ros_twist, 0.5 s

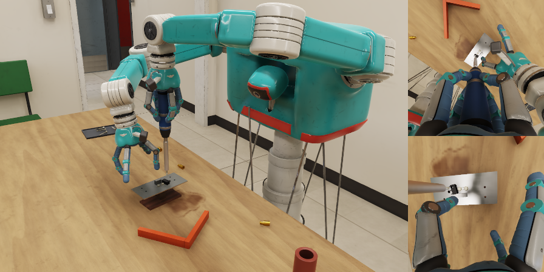R 511 -61 846, -13 19 -97, 73 -64 -22, 85, tips 0 -49 123, 96 0 108, 0 50 123, -96 0 109. L 455 -9 1003, 0 -2 -100, 100 -1 0, 24, tips 0 18 123, 19 0 122, 0 -19 122, -18 0 123. Base. Camera 860 783 1315, -51 -77 -38, -83 55 1

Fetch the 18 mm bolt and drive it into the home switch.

right_twist: {linear: {x: 0.004, y: 0.011, z: -0.027}, angular: {x: -0.05, y: 0.06, z: 0.03}}
right_gripper: {position: 0.086}
right_thumb: {thumb_x: 0.000, thumb_y: 0.000, thumb_z: 0.000}
right_index: {index_x: 0.000, index_y: 0.000, index_z: 0.000}
right_middle: {middle_x: 0.000, middle_y: 0.000, middle_z: 0.000}
right_ring: {ring_x: 0.000, ring_y: 0.000, ring_z: 0.000}
left_twist: {linear: {x: 0.001, y: 0.003, z: -0.001}, angular: {x: 0.01, y: 0.00, z: 0.00}}
left_gripper: {position: 0.009}
left_thumb: {thumb_x: 0.000, thumb_y: 0.000, thumb_z: 0.000}
left_index: {index_x: 0.000, index_y: 0.000, index_z: 0.000}
left_middle: {middle_x: 0.000, middle_y: 0.000, middle_z: 0.000}
left_ring: {ring_x: 0.002, ring_y: 0.000, ring_z: 0.000}
cmd_vel: {linear: {x: 0.000, y: 0.000}, angular: {z: 0.000}}
